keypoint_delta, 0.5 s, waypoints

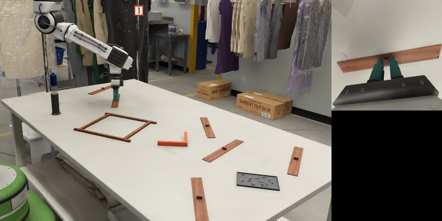R -290 628 2100, 0 100 0, -7 0 100, 21. Base. Camera 644, 1 32 95, 100 -3 0

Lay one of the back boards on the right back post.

R500500500500500506501500494 B500500500
